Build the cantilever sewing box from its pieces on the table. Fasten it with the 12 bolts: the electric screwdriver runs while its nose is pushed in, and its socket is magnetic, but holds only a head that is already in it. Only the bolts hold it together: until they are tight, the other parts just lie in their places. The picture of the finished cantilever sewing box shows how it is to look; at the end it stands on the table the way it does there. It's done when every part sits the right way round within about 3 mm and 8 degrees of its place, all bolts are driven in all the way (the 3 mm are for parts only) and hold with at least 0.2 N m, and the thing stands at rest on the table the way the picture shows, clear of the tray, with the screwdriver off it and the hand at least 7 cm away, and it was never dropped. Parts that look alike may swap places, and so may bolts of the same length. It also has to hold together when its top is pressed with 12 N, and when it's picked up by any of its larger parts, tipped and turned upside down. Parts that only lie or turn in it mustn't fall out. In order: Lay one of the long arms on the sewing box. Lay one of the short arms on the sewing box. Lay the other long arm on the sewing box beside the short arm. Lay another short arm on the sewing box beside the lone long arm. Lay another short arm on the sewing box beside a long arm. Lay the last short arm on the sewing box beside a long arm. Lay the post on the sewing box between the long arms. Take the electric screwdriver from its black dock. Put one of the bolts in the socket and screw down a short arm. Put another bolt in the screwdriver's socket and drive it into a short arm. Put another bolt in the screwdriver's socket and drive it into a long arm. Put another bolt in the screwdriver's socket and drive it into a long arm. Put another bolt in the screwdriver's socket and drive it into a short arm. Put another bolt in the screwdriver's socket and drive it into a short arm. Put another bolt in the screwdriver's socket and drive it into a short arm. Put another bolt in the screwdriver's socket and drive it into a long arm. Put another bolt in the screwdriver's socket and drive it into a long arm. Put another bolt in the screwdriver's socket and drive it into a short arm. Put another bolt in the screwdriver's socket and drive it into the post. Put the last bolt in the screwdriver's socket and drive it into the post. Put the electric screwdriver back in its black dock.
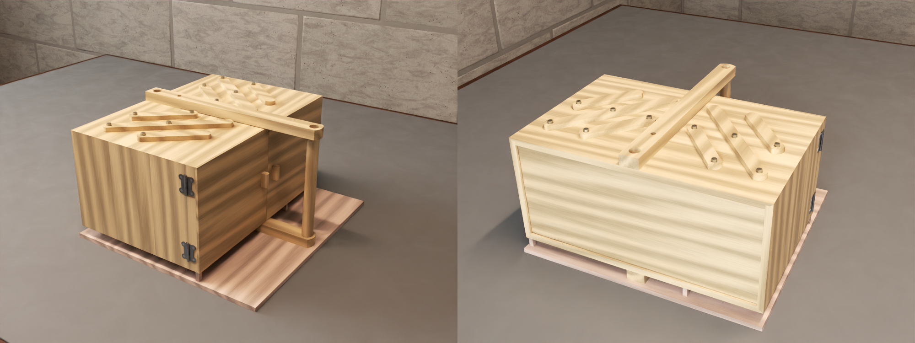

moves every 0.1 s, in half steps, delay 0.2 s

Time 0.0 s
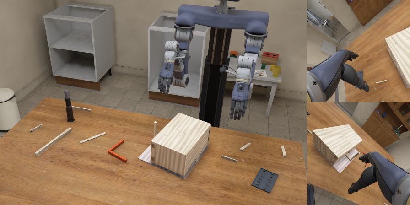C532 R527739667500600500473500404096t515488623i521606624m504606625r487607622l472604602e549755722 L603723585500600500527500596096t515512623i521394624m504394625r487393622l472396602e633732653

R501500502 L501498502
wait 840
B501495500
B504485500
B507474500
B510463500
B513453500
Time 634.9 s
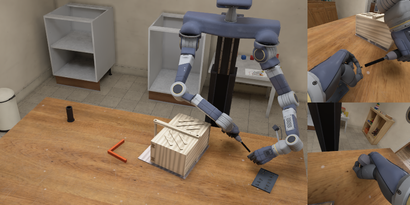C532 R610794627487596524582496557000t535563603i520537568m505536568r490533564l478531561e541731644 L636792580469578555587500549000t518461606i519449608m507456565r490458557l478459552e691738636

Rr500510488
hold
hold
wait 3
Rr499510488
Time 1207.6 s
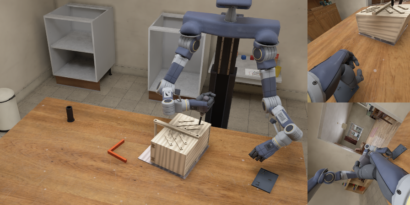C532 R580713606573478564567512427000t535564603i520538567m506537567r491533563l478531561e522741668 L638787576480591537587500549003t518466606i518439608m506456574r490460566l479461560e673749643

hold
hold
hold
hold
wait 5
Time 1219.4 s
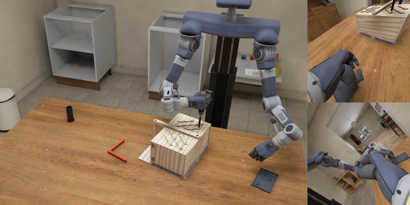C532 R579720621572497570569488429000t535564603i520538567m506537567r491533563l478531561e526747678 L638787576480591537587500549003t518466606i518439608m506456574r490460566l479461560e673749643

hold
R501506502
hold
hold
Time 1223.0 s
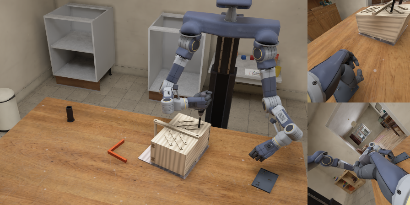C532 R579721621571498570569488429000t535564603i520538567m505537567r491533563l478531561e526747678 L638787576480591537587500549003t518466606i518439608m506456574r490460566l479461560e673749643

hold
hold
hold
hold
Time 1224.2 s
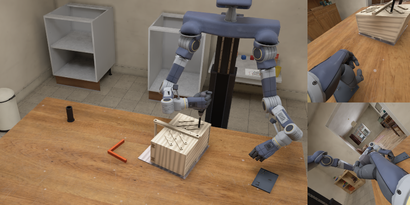C532 R579721621571498570569488429000t535564603i520538567m505537567r491533563l478531561e526747678 L638787576480591537587500549003t518466606i518439608m506456574r490460566l479461560e673749643

hold
hold
hold
hold
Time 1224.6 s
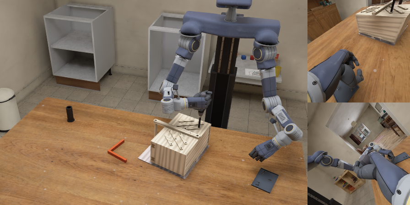C532 R579721621571498570569488429000t535564603i520538567m505537567r490533563l478531561e526747678 L638787576480591537587500549003t518466606i518439608m506456574r490460566l479461560e673749643

Rm500507493
Rr499510490
hold
hold
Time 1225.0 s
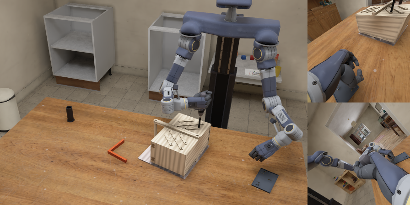C532 R579721621571498570569488429000t535564603i520538567m505537567r490533563l478531561e526747678 L638787576480591537587500549003t518466606i518439608m506456574r490460566l479461560e673749643

hold
hold
hold
hold
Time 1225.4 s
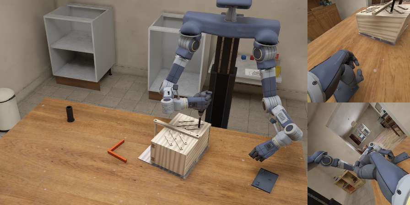C532 R579721621572498570569488429000t535564603i520538567m506537567r491533563l478531561e526747678 L638787576480591537587500549003t518466606i518439608m506456574r490460566l479461560e673749643

hold
Rl500510486
hold
hold
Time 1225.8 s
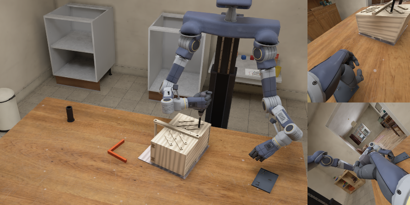C532 R579721621572498570569488429000t535564603i520538567m506537567r491533563l478531561e526747678 L638787576480591537587500549003t518466606i518439608m506456574r490460566l479461560e673749643

hold
Rl499510486
hold
hold
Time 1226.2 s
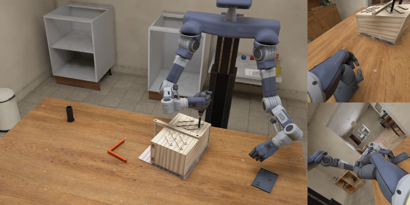C532 R579721621572498570569488429000t535564603i520538567m506537567r491533563l478531561e526747678 L638787576480591537587500549003t518466606i518439608m506456574r490460566l479461560e673749643

hold
hold
hold
hold
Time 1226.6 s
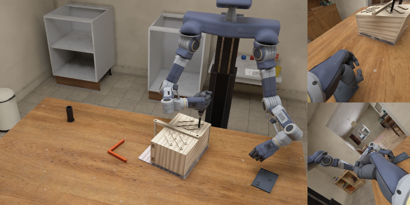C532 R579721621572498570569488429000t535564603i520538567m506537567r491533563l478531561e526747678 L638787576480591537587500549003t518466606i518439608m506456574r490460566l479461560e673749643

hold
hold
hold
hold
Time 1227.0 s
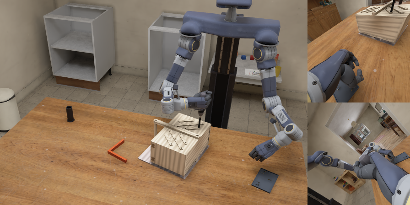C532 R579721621572498570569488429000t535564603i520538567m506537567r491533563l478531561e526747678 L638787576480591537587500549003t518466606i518439608m506456574r490460566l479461560e673749643

hold
hold
hold
hold
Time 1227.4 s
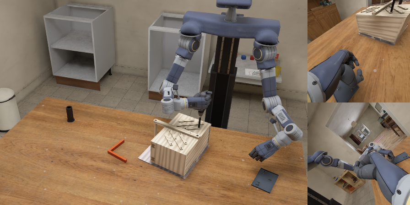C532 R579721621572498570569488429000t535564603i520538567m506537567r491533563l478531561e526747678 L638787576480591537587500549003t518466606i518439608m506456574r490460566l479461560e673749643

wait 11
Rm499507492
hold
hold
hold
hold
hold
hold
Rm500507493
hold
hold
hold
R500506500
R500504500
R499500498
R497496499
R497492499
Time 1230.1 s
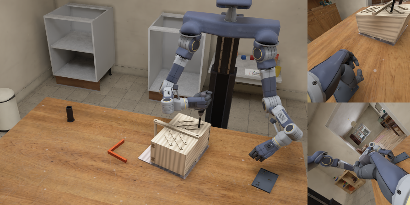C532 R579721621572497570569488429000t535564603i520538567m505537567r491533563l478531561e526747678 L638787576480591537587500549003t518466606i518439608m506456574r490460566l479461560e673749643

R497490499
R497484499
R499476503
R504472507497498502500
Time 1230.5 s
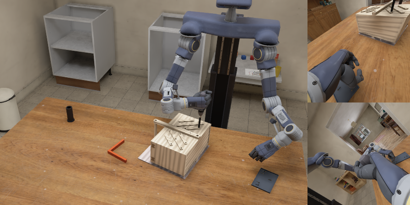C532 R578719620571495570569488429000t535564603i520538567m505537567r491533563l478531561e526747678 L638787576480591537587500549003t518466606i518439608m506456574r490460566l479461560e673749643

R509470508493498504500
R521472516488496507500
R530478524481492511500
R541490531472486516500
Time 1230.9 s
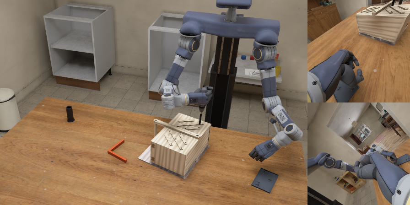C532 R581713622570500571571487431000t535564603i520538567m505537567r491533563l478531561e525746676 L638787576480591537587500549003t518466606i518439608m506456574r490460566l479461560e673749643

R548506539467482519500e490486478
R550520543464480521500
R549530541462478522500
R549540536462476522500m501507492
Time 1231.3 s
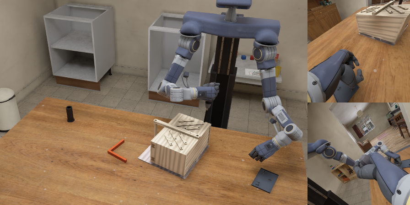C532 R591715630559526577581482444000t535564603i520538567m505537567r491533563l478531561e524743671 L638787576480591537587500549003t518466606i518439608m506456574r490460566l479461560e673749643

R547548533462474522500
R543554530462472522500
R539560528464470521500
R532566528464468518500m500507493e507486473
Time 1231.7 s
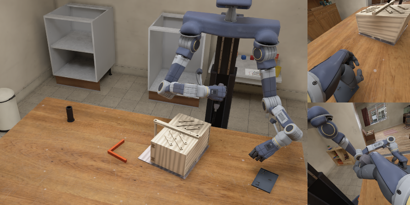C532 R600727637536556575593484467000t535564603i520538567m506537567r491533563l478531561e525741665 L638787576480591537587500549003t518466606i518439608m506456574r490460566l479461560e673749643

R524572530465466516500
R513576530465464511500
R502578531467462507500m499507493
R491578533471460503500e501508509
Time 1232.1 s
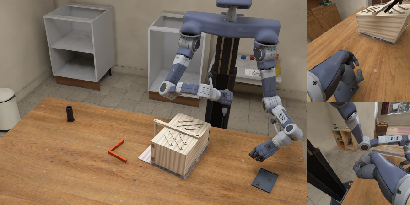C532 R605745643510577564599491497000t535564603i520538567m506537567r491533563l478531561e528740661 L638787576480591537587500549003t518466606i518439608m506456574r490460566l479461560e673749643

R483578535471460498500r499510489
R477580532472462495500
R474580527475462493500
R475578524477464492500r499510490e492510526
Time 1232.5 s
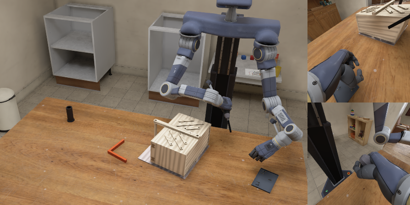C532 R601764649493588547596493528000t535564603i520538567m505537567r491533563l478531561e528743666 L638787576480591537587500549003t518466606i518439608m506456574r490460566l479461560e673749643

R475574521478466494500
R481562516482472497500
R488546511486478496500
R493530508489486497500
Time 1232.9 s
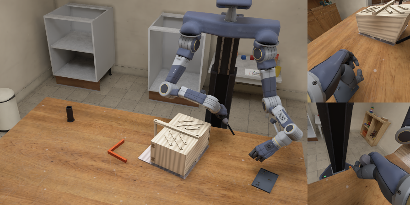C532 R596781653487594531585495552000t535564603i520538567m505537567r491533563l478531561e527745671 L638787576480591537587500549003t518466606i518439608m506456574r490460566l479461560e673749643

R496516505493492500500
hold
hold
R501498502498500497500m500507493
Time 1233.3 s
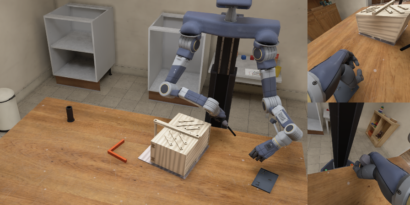C532 R594786654485595526581497559000t535564603i520538567m505537567r491533563l478531561e527745672 L638787576480591537587500549003t518466606i518439608m506456574r490460566l479461560e673749643

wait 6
Rr498510491
Ri500507493
hold
hold
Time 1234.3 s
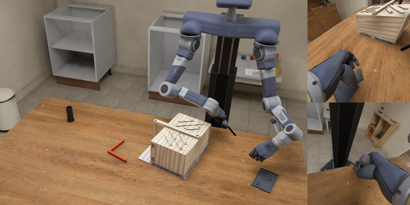C532 R595786654486596525581496559000t535564603i520538567m505537567r490533563l478531561e527745672 L638787576480591537587500549003t518466606i518439608m506456574r490460566l479461560e673749643

hold
Rr499510490
hold
hold
hold
Ri501506492
hold
hold
hold
hold
hold
Rr499510490
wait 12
Rm501507492
Ri501506492
hold
hold
hold
Rm499507493
hold
hold
hold
hold
hold
hold
hold
hold
hold
hold
hold
Rr499510491
hold
hold
hold
hold
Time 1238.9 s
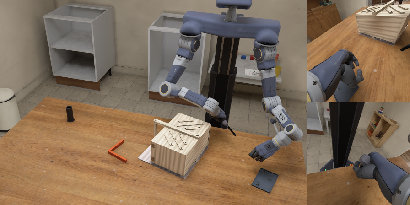C532 R595786654486596525581496559000t535564603i520538567m505537567r491533563l478531560e527745672 L638787576480591537587500549003t518466606i518439608m506456574r490460566l479461560e673749643

hold
hold
Ri500507492
hold
hold
hold
hold
Rl500510485
Rr499510490
Ri501507492
Rm500507493
hold
hold
hold
hold
Rl499510486
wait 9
Rl500511486
hold
hold
hold
hold
hold
hold
hold
Rl499510487
hold
hold
Rr498510491
hold
hold
hold
hold
hold
hold
Rr499510490
hold
hold
hold
L500498500500498500500
L500496500499494498500
L501494497497486499500t500503500i499497500
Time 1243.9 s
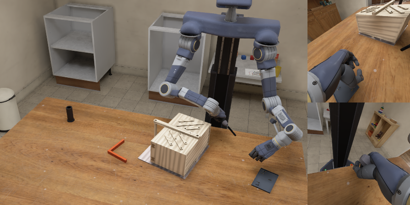C532 R595786654486596525581496559000t535564603i520538567m505537567r491533563l478531561e527745672 L638787576479591537587500549003t518466606i518439608m506456574r490460566l479461560e673749643

L500494493496476498500
L502490487495466496500t500503500
L503486485494456494500i500499500
Rr499510490 L502486480493448492500
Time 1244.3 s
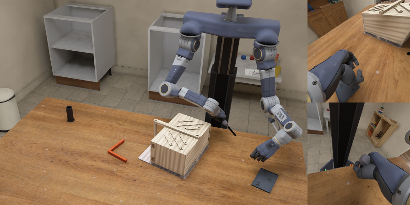C532 R595786654486596525581496559000t535564603i520538567m505537567r491533563l478531561e527745672 L638786574476592532580500561007t517469606i518437608m506456574r490460566l479461560e671750646

L501488478493444492500
L500488477496444493500
L500488477496444493500
Rl499510486 L500490477496444493500
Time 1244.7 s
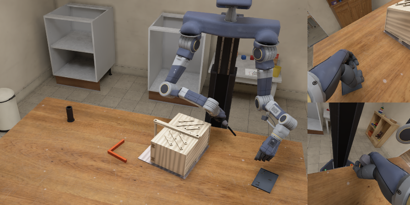C532 R595786654486596525581496559000t535564603i520538567m505537567r491533563l478531561e527745672 L639783568471594515544499590008t517470606i518436608m506456574r490460566l479461560e665754657

L499494475498444492500
L501496474499442491500
L501498474499442494500
L499502475499444494500
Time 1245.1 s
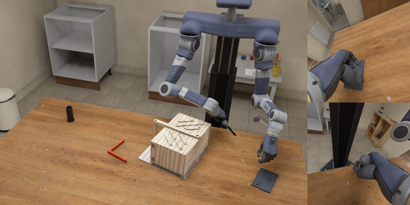C532 R595786654486596525581496559000t535564603i520538567m505537567r491533563l478531561e527745672 L639782562472596503508499600008t517470606i518436608m506456574r490460566l479461560e662755661

L499506475500444493500
L499510478501442495500
L500514479501442497500
Rl500510486 L501518481502442496500
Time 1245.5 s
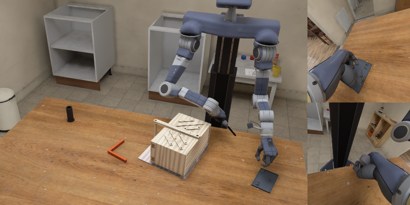C532 R595786654486596525581496559000t535564603i520538567m505537567r491533563l478531561e527745672 L639783556478597492465500594008t517470606i518436608m506456574r490460566l479461560e661755659

L501520486502442496500
L500522488501442497500e492484447
L499526491502442499500
Ri501507493 L499526494502444499500
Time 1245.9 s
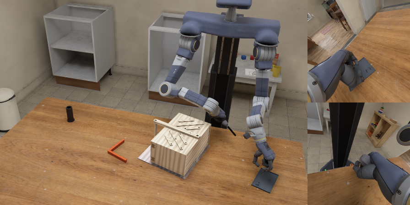C532 R595786654486596525581496559000t535564603i520538567m505537567r491533563l478531561e527745672 L639788551486598485424500565008t517470606i518436608m506456574r490460566l479461560e659752647

L498526497502446499500
L499522498500450500500
L500518500500458500500
L498514501500470500500
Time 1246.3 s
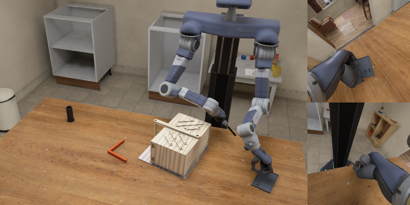C532 R595786653486596525581496559000t535564603i520538567m505537567r491533563l478531561e527745672 L639794549494598481404500529008t517470606i518436608m506456574r490460566l479461560e654748636

L498508501500482500500
L499504503500490500500
Ri501506492 L501500502
hold
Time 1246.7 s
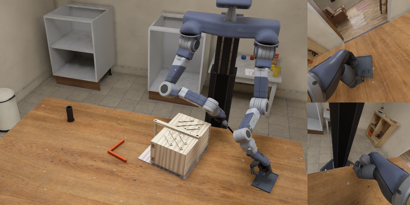C532 R595786654486596525581496559000t535564603i520538567m505537567r491533563l478531561e527745672 L639797549497598481401500514008t517470606i518436608m506456574r490460566l479461560e651746632

hold
hold
hold
hold
hold
hold
hold
hold
Rl499510486
hold
hold
hold
hold
hold
Ri500507492
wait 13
Rl500510486
Ri501506492
hold
hold
hold
hold
hold
hold
hold
hold
hold
hold
Rm499507492
hold
hold
hold
hold
hold
Rm500507493
hold
Lt500499500i500501500
Ri501507492 L499504503t500498499i500502499
L499512503500498500500t501495498i501505498m500500498r500500498l500500498
Rl499510486 L499522503500496500500t501491497i502508496m500500497r500500497l500500497
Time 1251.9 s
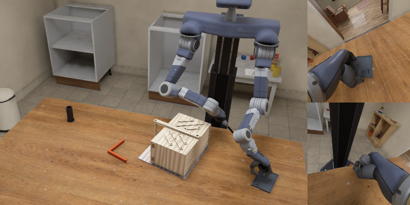C532 R595786654486596525581496559000t535564603i520538567m505537567r491533563l478531561e527745672 L639797549497598481401500513008t518469606i518437608m506456574r490460566l479461560e651745632

L500534500500496500500t501492497i502508497m500500497r500500497
Rm500507493 L501536502500496500500t499504502i499497502m500500502r500500502l500500502
L501530502t499507503m500500502r500500502l500500502
L499520503m500500502r500500502
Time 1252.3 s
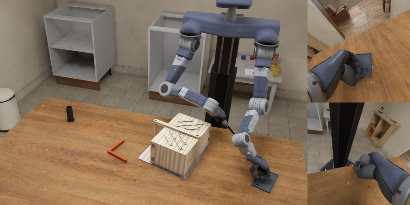C532 R595786654486596525581496559000t535564603i520538567m505537567r491533563l478531561e527745672 L639804549498598481400500509000t518462604i520444605m506456571r490460564l479461557e649744630

L499514503m500500501r500500501l500500501
L499510503
L500508500
L501506502
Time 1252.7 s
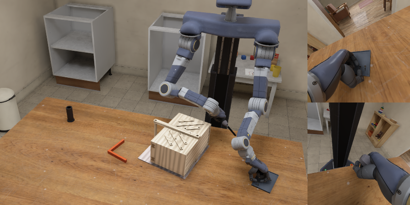C532 R595786654486596525581496559000t535564603i520538567m505537567r491533563l478531561e527745672 L639808549498598481400500509006t517468606i518439608m506456574r490460566l479461559e649744630

L500506504
L500508504
hold
Ri500507492 Lt500502502
L502506503
Lt500502503
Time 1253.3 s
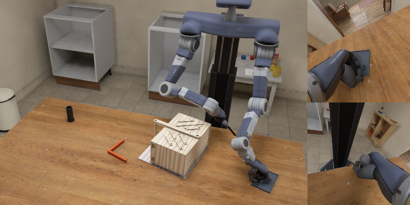C532 R595786654486596525581496559000t535564603i520538567m505537567r491533563l478531561e527745672 L639809549498598481400499509005t518467605i518438608m506456574r490460566l479461560e648744630

hold
Lt500503503
Lt500499502i500503500
Lt500496501i501505500
Rl500510486
Rm501507493 Li501505500
Lt499499500i500505500
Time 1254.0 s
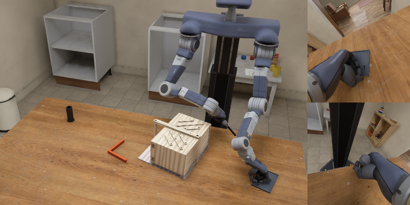C532 R595786654486596525581496559000t535564603i520538567m505537567r491533563l478531561e527745672 L639809549497598481400499509000t518464606i519442608m506456574r490460566l479461560e648744630

Ri501507492 Lt499499500i500505500
Lt499498501
Rm500507493 Lt499500500i500502499
Lt500497499i501504498m500500497r500500497l500500498
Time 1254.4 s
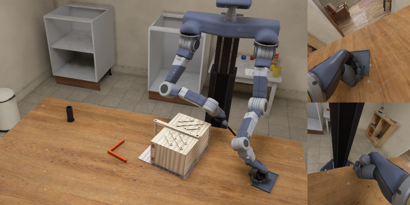C532 R595786654486596525581496559000t535564603i520538567m506537567r491533563l478531561e527745672 L639809549498598481400499509000t518462606i519447608m506456574r490460566l479461560e648744630

Rm499507493 Ll501500497
Lm500500497r500500497
Lm500500497r500500497l501500497
Lm500500497r500500497
